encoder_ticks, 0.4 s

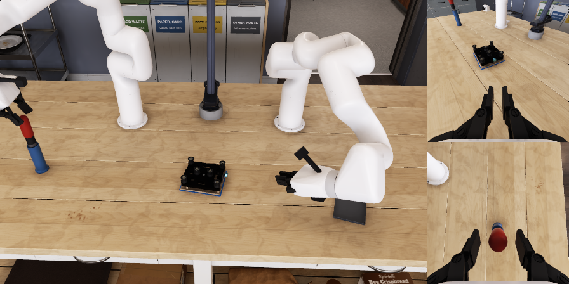R joints -23 6 -31 108 20 91 32, 369 -597 245, 1 49 -87, 100 1 1, 60. L joints 2 46 -18 80 48 113 -150, 535 248 141, -54 -72 -43, -80 60 0, 14. Camera 1351 71 936, -78 -4 -63, -4 100 -1
1792,2118,1700,3275,2279,3087,2411,60,2068,2575,1846,2955,2598,3333,340,14

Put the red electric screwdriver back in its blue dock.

1790,2109,1699,3218,2274,3151,2433,60,2068,2575,1846,2955,2598,3333,340,14
